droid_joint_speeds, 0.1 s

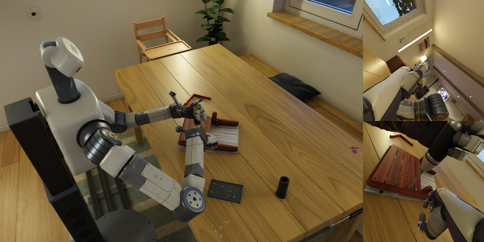R joints 39 46 -54 111 37 -65 34, 536 -163 69, 1 0 -100, 93 36 1, 6, tips 18 32 106, 18 62 107, 6 44 74, -10 40 66, -21 39 60. L joints 30 4 -33 77 129 -52 -8, 517 -119 267, -52 -82 25, -85 45 -28, 0, tips 68 -94 80, 22 -49 87, 5 -45 83, -11 -42 79, -29 -46 75. Torso joints 682. Base. Camera -34 -925 1037, 39 67 -63, 83 -55 -7

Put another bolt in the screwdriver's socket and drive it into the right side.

[0.00, 0.00, 0.00, -0.01, 0.00, 0.00, -0.01, 0.93, 0.000, 0.000, 0.000, 0.000, 0.000, 0.000, 0.000, 0.000, 0.000, 0.000, 0.000, 0.000, 0.000, 0.000, 0.000, 0.00, -0.02, 0.01, -0.06, 0.01, -0.03, -0.04, 1.00, 0.000, 0.000, 0.000, 0.000, 0.000, 0.000, 0.000, 0.000, 0.000, 0.000, 0.000, 0.000, 0.000, 0.000, 0.000, 0.000, 0.000, 0.000, 0.00]
